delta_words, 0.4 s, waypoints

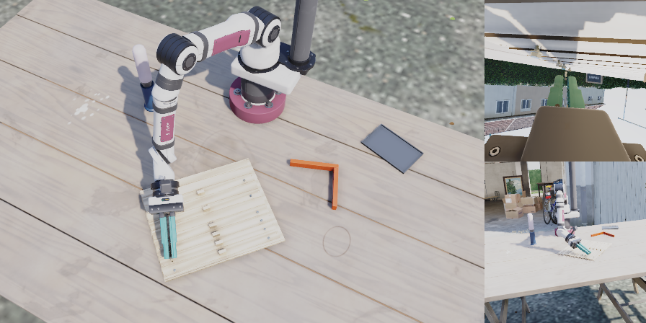R -171 1053 439, 11 39 -91, 99 2 13, 6. Camera 1091, 0 83 56, 100 0 0

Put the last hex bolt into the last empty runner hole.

R right 1 down 6 away 1 tipaway 0 close 6
